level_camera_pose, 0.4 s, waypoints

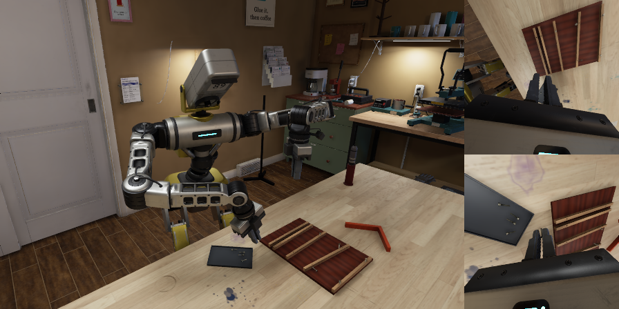R 83 611 801, 32 93 20, 68 -37 63, 6. L 222 422 902, 0 100 0, 16 0 -99, 11. Base. Camera 679, 0 36 93, 100 0 0
R521653450532593520568463563006 L555605475500600500516500401011 B500500500

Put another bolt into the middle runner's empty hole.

R544652449557581485542487590000
